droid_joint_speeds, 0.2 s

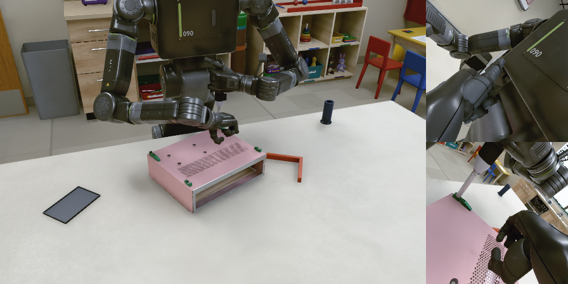R joints 23 21 -43 102 79 -81 -70, 294 18 133, -5 28 -96, -44 86 27, 3, tips 17 34 106, 18 60 107, 7 43 74, -10 41 66, -22 39 60. L joints 5 34 -39 122 122 -81 8, 88 36 308, -98 -22 3, -22 97 -8, 0, tips 65 -96 80, 22 -36 71, 5 -29 62, -11 -29 64, -29 -45 76. Torso joints 394. Base. Camera 1318 -379 792, -81 28 -52, 32 95 0

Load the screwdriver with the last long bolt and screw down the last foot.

[0.00, 0.00, 0.00, 0.00, 0.00, 0.00, 0.00, 0.97, 0.000, 0.000, 0.000, 0.000, 0.000, 0.000, 0.000, 0.000, 0.000, 0.000, 0.000, 0.000, 0.000, 0.000, 0.000, 0.00, 0.00, 0.00, 0.00, 0.00, 0.00, 0.00, 1.00, 0.000, 0.000, 0.000, 0.000, 0.000, 0.000, 0.000, 0.000, 0.000, 0.000, 0.000, 0.000, 0.000, 0.000, 0.000, 0.000, 0.000, 0.000, 0.00]
